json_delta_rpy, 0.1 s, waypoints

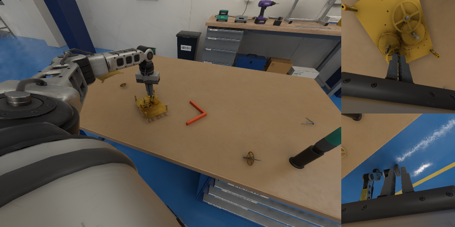R 418 -300 237, 0 0 -100, -1 -100 0, 14. L 452 530 79, 0 -1 -100, -54 84 -1, 4. Base. Head 42 45. Camera 100 55 500, 52 48 -71, 68 -74 0

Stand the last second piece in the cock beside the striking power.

{"right": {"position": {"x": -0.1, "y": -0.8, "z": -0.3}, "rotation": {"roll": -0.1, "pitch": -0.2, "yaw": -0.2}}, "left": {"position": {"x": -0.2, "y": 0.3, "z": -3.9}, "rotation": {"roll": 0.1, "pitch": -0.1, "yaw": 0.0}, "grip": 0.00}, "head": {"pan": -1.0, "tilt": 0.0}}
